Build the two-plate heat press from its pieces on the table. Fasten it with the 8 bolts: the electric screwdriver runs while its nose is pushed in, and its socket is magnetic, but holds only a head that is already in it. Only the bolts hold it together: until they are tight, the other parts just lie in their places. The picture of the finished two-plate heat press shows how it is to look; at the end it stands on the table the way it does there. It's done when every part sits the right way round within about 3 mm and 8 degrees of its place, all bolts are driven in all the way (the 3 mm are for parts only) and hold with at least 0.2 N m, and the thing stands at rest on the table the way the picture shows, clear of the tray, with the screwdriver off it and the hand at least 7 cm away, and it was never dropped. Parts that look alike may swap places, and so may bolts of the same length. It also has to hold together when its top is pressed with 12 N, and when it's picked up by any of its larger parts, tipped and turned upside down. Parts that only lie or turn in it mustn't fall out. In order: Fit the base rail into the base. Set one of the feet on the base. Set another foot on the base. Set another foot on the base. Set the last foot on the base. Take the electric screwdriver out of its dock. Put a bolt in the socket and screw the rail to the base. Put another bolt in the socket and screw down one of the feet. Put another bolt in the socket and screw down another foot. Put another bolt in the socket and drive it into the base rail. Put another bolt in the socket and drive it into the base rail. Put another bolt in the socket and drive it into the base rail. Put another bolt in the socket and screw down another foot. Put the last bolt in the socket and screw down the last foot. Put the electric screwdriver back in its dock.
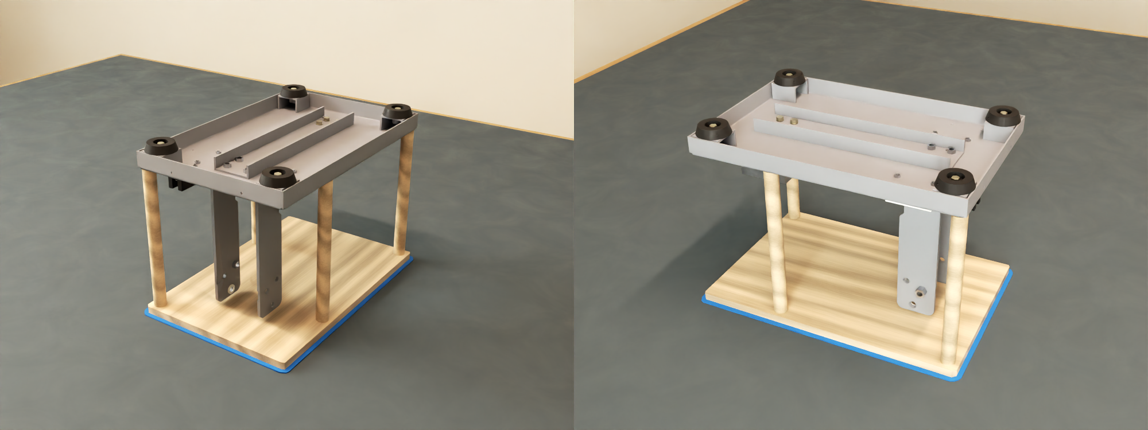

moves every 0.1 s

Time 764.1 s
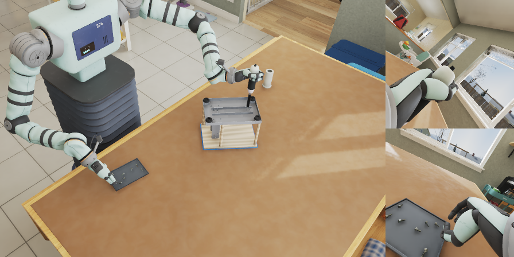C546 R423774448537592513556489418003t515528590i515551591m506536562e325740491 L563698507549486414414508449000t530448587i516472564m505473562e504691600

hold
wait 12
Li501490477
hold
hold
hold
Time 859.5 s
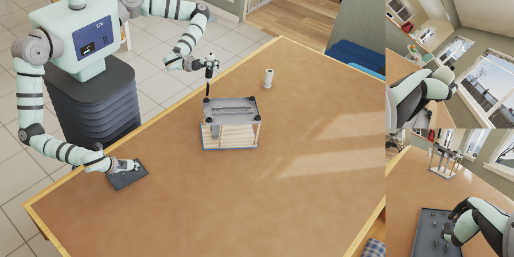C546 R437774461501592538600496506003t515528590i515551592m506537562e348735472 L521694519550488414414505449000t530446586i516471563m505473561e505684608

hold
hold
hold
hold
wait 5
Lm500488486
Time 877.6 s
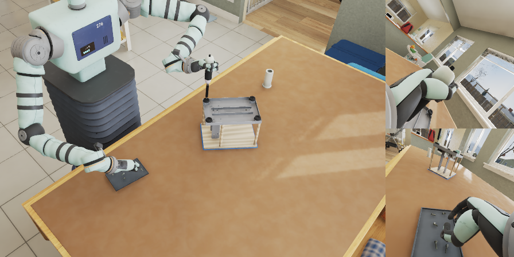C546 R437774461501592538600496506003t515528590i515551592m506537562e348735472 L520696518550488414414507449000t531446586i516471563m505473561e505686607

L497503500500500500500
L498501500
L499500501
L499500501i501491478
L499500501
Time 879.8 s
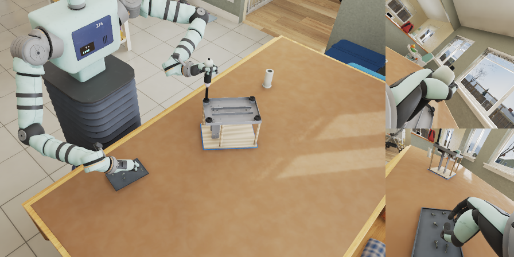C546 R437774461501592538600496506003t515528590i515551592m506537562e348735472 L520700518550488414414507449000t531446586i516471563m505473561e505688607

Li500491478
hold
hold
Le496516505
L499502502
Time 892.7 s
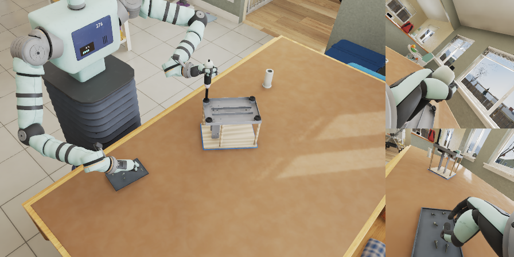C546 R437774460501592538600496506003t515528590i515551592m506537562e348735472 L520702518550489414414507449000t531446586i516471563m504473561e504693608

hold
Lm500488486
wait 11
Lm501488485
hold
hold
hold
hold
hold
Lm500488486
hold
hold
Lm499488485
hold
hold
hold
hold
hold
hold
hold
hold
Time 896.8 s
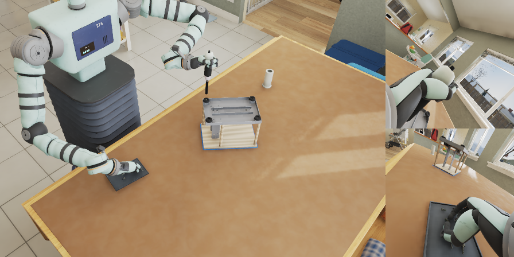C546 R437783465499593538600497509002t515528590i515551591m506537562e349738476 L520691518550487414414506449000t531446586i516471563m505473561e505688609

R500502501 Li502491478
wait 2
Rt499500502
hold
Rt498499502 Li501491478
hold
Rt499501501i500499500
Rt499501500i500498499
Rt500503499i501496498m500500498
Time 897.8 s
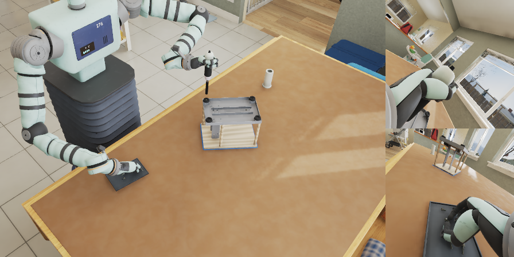C546 R437783465499593537600497509002t516529590i515550591m506537562e349738476 L520692518550487414414506449000t531446586i516471563m505473561e505688609

Rt500506498i501494497m500500497 Lm500487486
hold
Ri500497499m500500497
R499498500m500500497
Rt499502500i500498500
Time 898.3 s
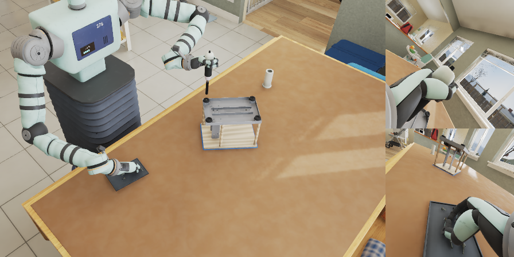C546 R437783465499593538600497509000t516533588i516545589m506537558e349738476 L520692518550487414414506449000t531446586i516471563m505473561e505688609

Rt499503500i500497500m500500497
hold
Rt500504499i501496499m500500497
Rt500501500i500499500 Lm499488486
Rt500498501i500502501m500501500
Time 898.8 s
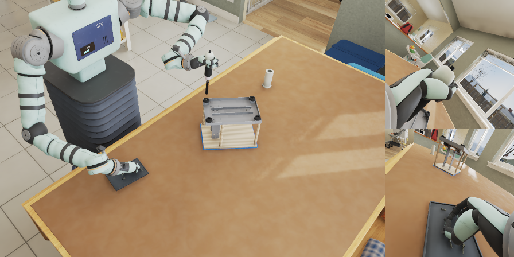C546 R437783465499593538600497509000t516534589i516545591m506537554e349738476 L520692518550487414414506449000t531446586i516471563m504473561e505688609

Rt499498501m500500503
R499500501t500499500i500500501m500500505
R499501501t499502500i500497499
R499502502t500504499i501495498m499500500 Lm501488486
Rm500500497
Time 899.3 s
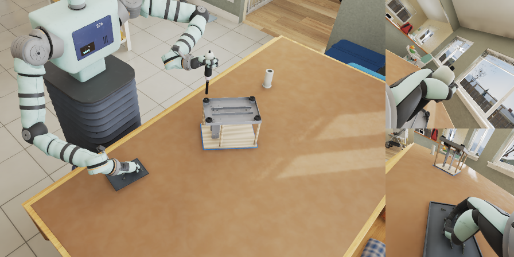C546 R437783465499593538600497509000t515534589i516545591m505537558e349738476 L520691518550487414414506449000t531446586i516471563m504473561e505688609

R499503501m500500497
Rm500500497
Rt500504499 Li501491478
Rm500501498
hold
hold
Rm500500499
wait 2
R499502501 L498498500
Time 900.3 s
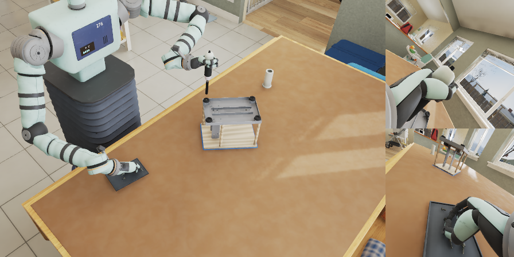C546 R437783465499593538600497509000t516534589i517545591m505537553e349738476 L520692518550487414414506449000t531446586i516471563m505473561e505688609

R499500501500502500500 L494499498498501502500
R499498502500506500500 L487500496495501503500
R499497501500511501500 L476501494491502505500
R498498501500515502500t500505498i500495497 L467502492487503507500
R498498501500517501500 L462502490485503508500
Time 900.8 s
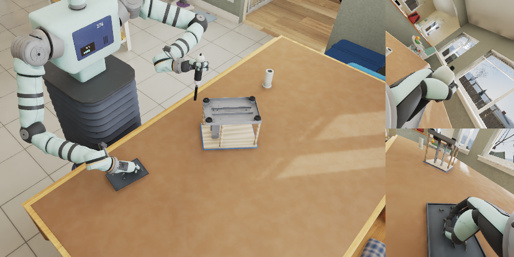C546 R437783465503593537600499493000t515534590i516545591m505537553e345739478 L511693515548479415412493452000t531446586i516471563m505473561e503694603

R498498501500518500500 L461503490485503509500e488527473
R499498502500518500500t501505497 L462503490485503509500
R499499502500517500500 L463504490484503508500
R499499501500517500500 L466509491484504508500
R499499501499517500500i501495498 L470516492484504508500e475533486
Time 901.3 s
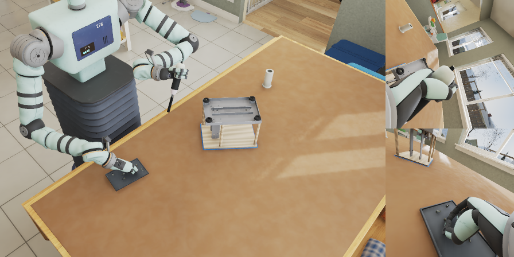C546 R437783465516593534591500458000t515534590i516545591m505537553e341743487 L489697509548461422414463465000t531446586i516471563m505473561e494711590

R499498502499517500500 L477524494485503508500
R499498502500517500500 L483531497485503508500
R499500501500513500500 L488535498485504509500
R500502501499507500500t501504498i501497498 L491537497485504509500
R500501501499503500500t500501499i500499499 L493537497485504509500e495502492
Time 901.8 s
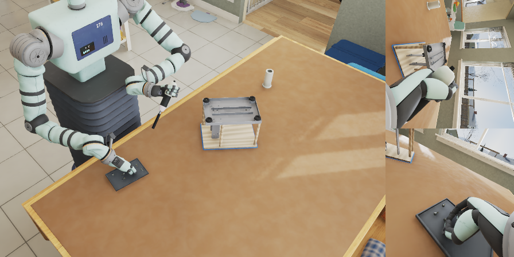C546 R437783465523593529579500439000t515534590i516544591m505537553e341747498 L482713507550447432419444483000t531446586i516471563m505473561e485721586

Rt500499500i500501500 L494537498485504509500
Rt500498500i500501500 L495537499485504509500
Rt500497500i500502500 L495537499485504509500e493502489
Rt500496501i500503501e502501503 L495536499485503510500
Rt500495501i499505501 L494536498485503510500
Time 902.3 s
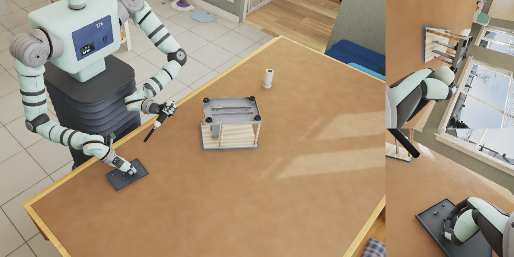C546 R437783465523593529578499438000t515532589i516546591m505537553e341747499 L479737506556436447429430510000t531446586i516471563m505473561e481723581

R499498502i499505501 L494536498486504510500
R499496502t499495501i498505501 L495533498487504509500e488504487
R500495501t499498500i499504500 L496525499490503507500
R499495501t499500500i500501500m500499504 L498515500493502506500
R499496502m500499506 L499506501
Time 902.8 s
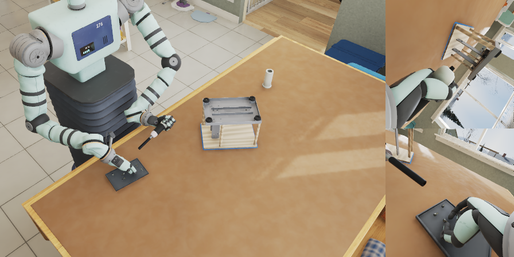C546 R436782465523593529579500438004t514528590i515551591m505537554e341747499 L477751505561433458438426528000t531446586i516471563m505473561e474727576

Rm500498506
Rm500500505
Rm500500504
Rm500501503
hold
hold
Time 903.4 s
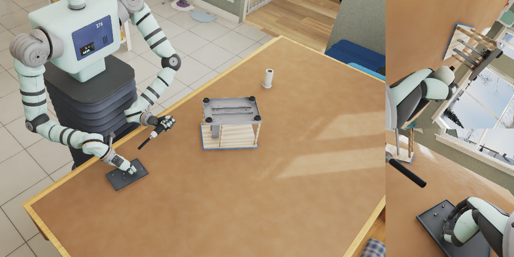C546 R436782466523593529579500438003t514528590i515551591m505537562e341747499 L477752506561434457439426527000t531446586i516471563m505473561e474727576

hold
hold
hold
hold
hold
hold
hold
hold
hold
hold
hold
hold
hold
Lm500487486
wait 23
Lm500487487
hold
hold
hold
Lm500488486
hold
hold
hold
hold
hold
hold
hold
hold
hold
hold
hold
hold
hold
hold
hold
Li502491478
hold
hold
hold
hold
Li501491478m500488485
hold
hold
hold
hold
hold
hold
hold
hold
hold
Lm501488486
hold
hold
hold
hold
hold
hold
Lm500488486
hold
hold
hold
hold
hold
hold
hold
hold
hold
hold
hold
hold
Lm500488486
hold
hold
hold
hold
hold
hold
hold
hold
hold
hold
hold
hold
L499498501
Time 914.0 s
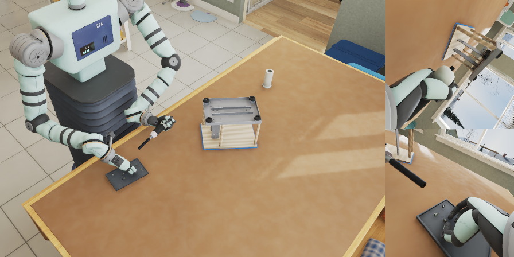C546 R436782466523593529579500438003t514528590i515551591m505537562e341747499 L477752506561434457439426527000t531446586i516471563m505473561e474727576

L498499498
L497501493
L494502488
L492504484e486500483
L492503485
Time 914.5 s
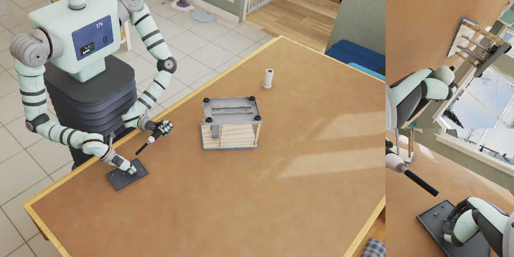C546 R436782466523593529579500438003t514528590i515551591m505537562e341747499 L474754499561433458438426528000t531446586i516471563m505473561e469727571

L495502489500500501500
L497500494
hold
hold
hold
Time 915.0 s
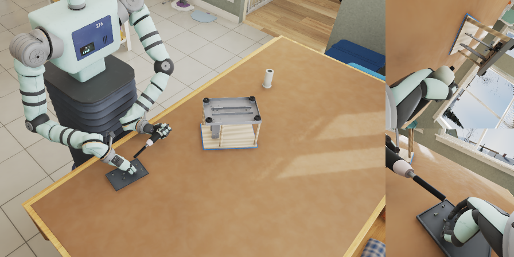C546 R436782466523593529579500438003t514528590i515551591m505537562e341747499 L473755497561434457439426527000t531446586i516471563m505473561e466727568

hold
hold
hold
hold
hold
hold
Lm499487487
hold
hold
hold
hold
Lm501488486
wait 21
Lm500488485
hold
hold
hold
hold
hold
hold
hold
hold
hold
hold
hold
hold
hold
hold
hold
hold
hold
Lm501488486
hold
hold
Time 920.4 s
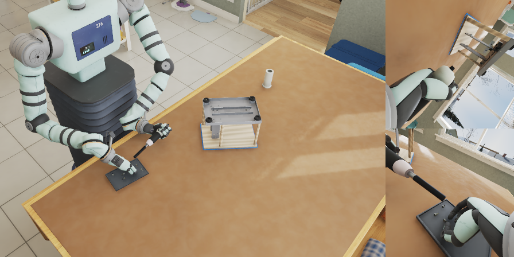C546 R436782466523593529579500438003t514528590i515551591m505537562e341747499 L473755497561434457439426527000t531446586i516471563m504473561e466727568

hold
hold
Lm500488486
hold
hold
hold
hold
hold
hold
hold
hold
hold
Lm500488486
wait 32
Lm499487486
hold
hold
hold
hold
Lm501488487
hold
hold
hold
hold
Lm500488486
hold
hold
hold
hold
hold
hold
hold
hold
hold
hold
R500500501
R501502501
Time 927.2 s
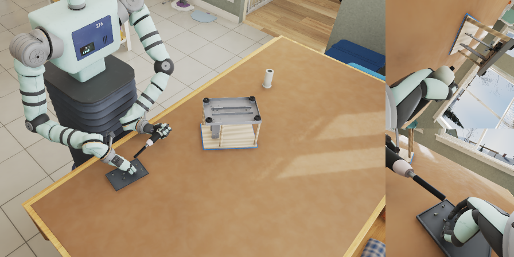C546 R436782466523593529579500438003t514528590i515551591m505537562e341747499 L473755497561434457439426527000t531446586i516471563m505473561e466727568

R501503502500500499500
R500503502
R500502502t500499501
hold
R500502501
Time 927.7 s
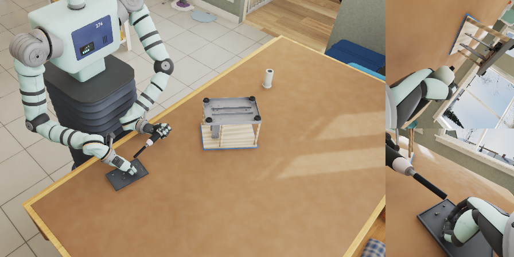C546 R437783466524593529579499438002t514529589i515551591m505537562e341747499 L473755497561434457439426528000t531446586i516471563m505473561e466727568

Rt500499502i499500501
hold
Rt500499503
hold
Rt500498503
Rt500498502
Rt500500501i500499499
Rt500502499i500496498m500500499
Rt500505498i501494497m500500497
Rt500505498
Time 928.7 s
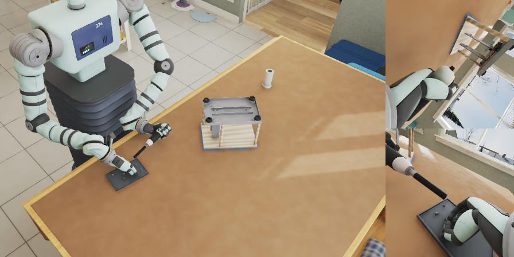C546 R437783466524593529579499438000t515532588i516546590m506537560e341747499 L473755497561434457439426527000t531446586i516471563m505473561e466727568

Rm500500497 Lm501488485
Rt500503500i500498500m500500497
hold
Ri500498500m500500497 L500498501
Rt500503499i501497499
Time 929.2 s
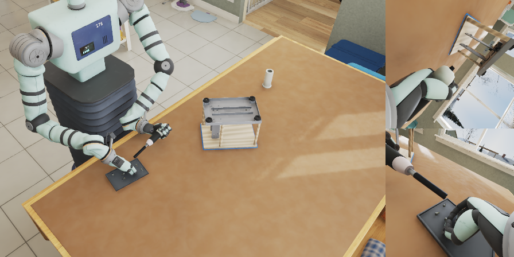C546 R437783466524593529579499438000t516533588i516545590m506537556e341747499 L473755497561434457439426527000t531446586i516471563m505473561e466727568

Rm500500498
Rm500500498 Lm500488486
hold
Rm500501498
R500497501
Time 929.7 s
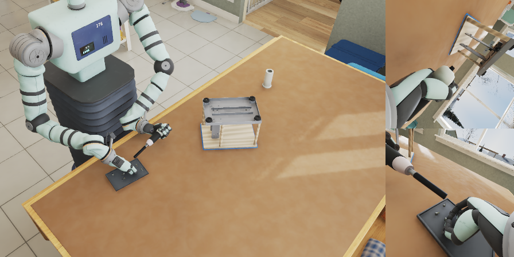C546 R437783466524593529579499438000t516534588i517545590m506537553e341747499 L473755497561434457439426527000t531446586i516471563m505473561e466727568

R500492501501500500500
R500488501505500500500t500504499i500496499
R500486501510500500500 Lm500488486
R500486501514500499500
R500486501516500499500t501505498
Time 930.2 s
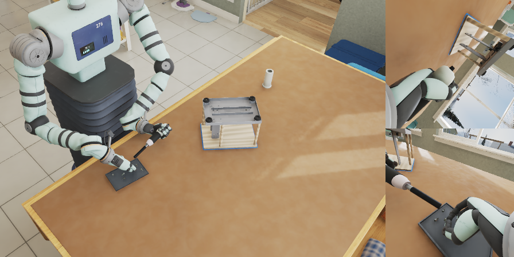C546 R437777466525586544579509439000t515534589i516544591m506538553e342746495 L473755497561434457439426527000t531446586i516471563m505473561e466727568

R501486502516500499500i501495498
R500487502516500499500
R500487501517500500500
R501487502516500500500
R502491504509500500500
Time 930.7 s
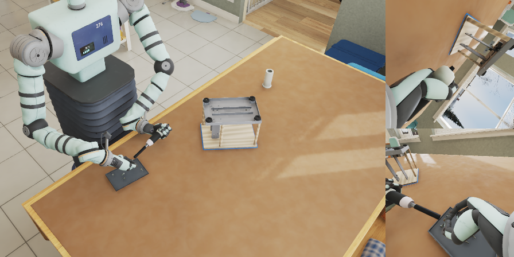C546 R438771468526569567579526444000t515534590i517544591m506538553e344744488 L473755497561434457439426527000t531446586i516471563m505473561e466727568

R504495506503500499500
Rt500506498i500495497
R500499503500500500500
Rt501506497
hold
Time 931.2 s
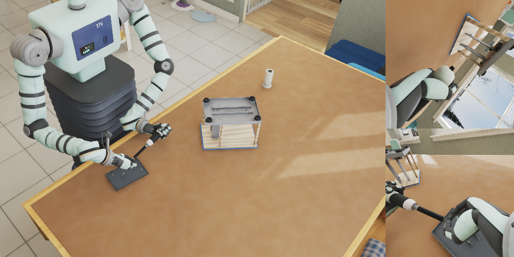C546 R438770469526568568579526444000t515534590i516544592m506538553e344744488 L473755497561434457439426527000t531446586i516471563m505473561e466727568

R500498501
hold
hold
hold
R501498502
R502498503
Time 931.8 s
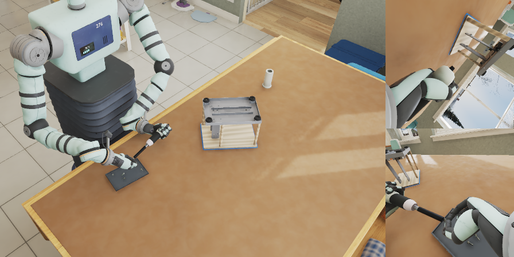C546 R439770469526568568579526444000t515534590i516544592m506538553e345744488 L473755497561434457439426527000t531446586i516471563m505473561e466727568

R502498504e504502503
R501498504
R500499503 Lm499488486
R500500502
R500500502499500501500
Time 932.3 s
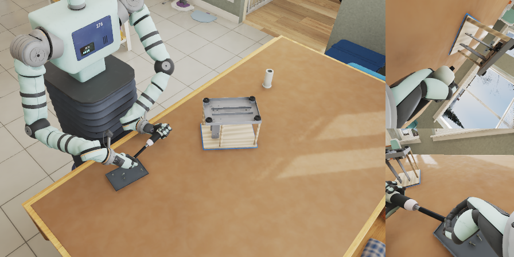C546 R439771470526568568579526444000t515534590i516544592m506538553e345744489 L473755497561434457439426528000t531446586i516471563m504473561e467727568

R500499502497499503500 Lm500488486
R501498502492497506500
R501496501487496509500
R501495501486496509500
R500496501488496508500
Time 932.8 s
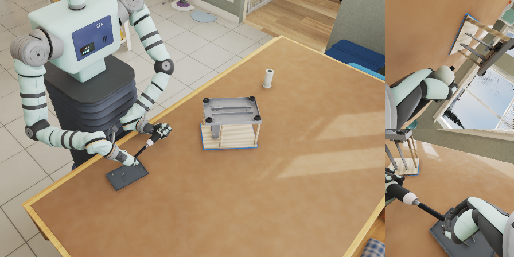C546 R439770470512582555578526444000t515534590i516544591m506538553e347743485 L473755497561434457439426527000t531446586i516471563m504473561e467727568

R500497501492497506500 Lm501488486
hold
R500498501497500498500
R499498502495501493500
R499498502492502490500
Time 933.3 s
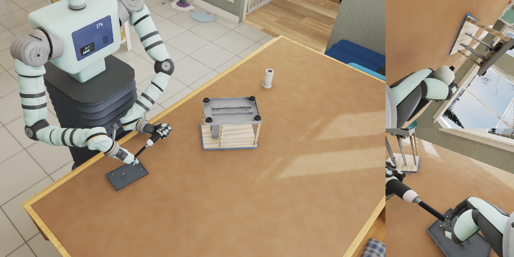C546 R439770469512587548579521443000t515534590i516544591m506538553e346743486 L473755497561434457439426527000t531446586i516471563m505473561e466727568

R499498502490503488500e488508523
R499498502489503488500
R499498503489503488500
R499499503489503487500
R499499502489502487500
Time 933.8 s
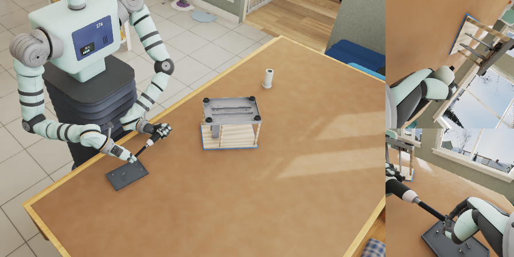C546 R439770469535589529577491437000t515534590i516544591m506538553e338746498 L473755497561434457439426527000t531446586i516471563m505473561e466727568

R499499502489502487500
R499499502489503487500
R499499502489503488500
R499499502489503488500
R499499502489503487500
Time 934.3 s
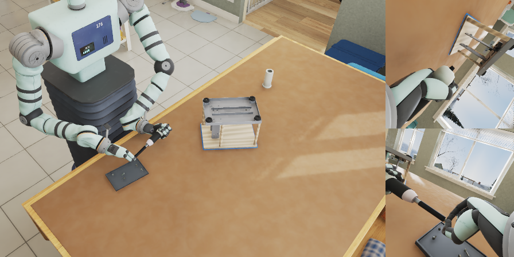C546 R440770469556582509568460439000t515534590i516544591m506538553e332747508 L473755497561434457439426527000t531446586i516471563m505473561e466727568

R499500502489503487500
R500500502489503487500
R500500502490503488500
R500498503492503495500
R500497503495505504500 Lm500488486
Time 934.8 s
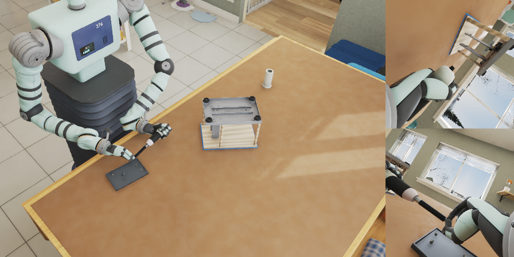C546 R440770469570571490556438445000t515534590i516544591m506538553e330747515 L473755497561434457439426527000t531446586i516471563m505473561e467727568

R501497502501503510500
R501497501507500512500
R501497501510498513500
R501497500511497513500e508502482
R501497500511497513500t502504499i501496498e506500474
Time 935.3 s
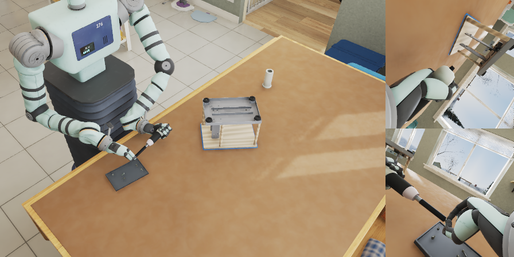C546 R440770469552585502568460439000t514535590i516544591m506538553e335748516 L474755497561434457439426527000t531446586i516471563m505473561e467727568

R501497501510498513500t502503499i501497498m500500501e506499470
R500497501510498513500t501503499m500500502
R501497501511497514500m500499503
R501497501511497514500
R501498501510498513500
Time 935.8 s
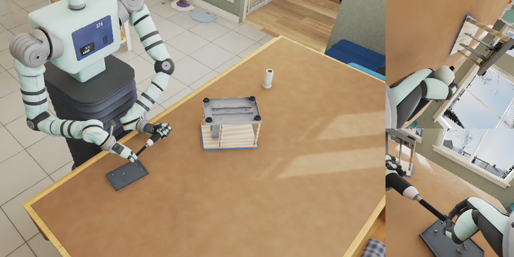C546 R439770469529593521577490438000t515535590i517544591m506537555e341748503 L474755497561434457439426528000t531446586i516471563m505473561e467727569

R501498501510498513500
R501498501511497513500
R501498500511497513500m500500501
R501498500511497514500
R501497500508498511500
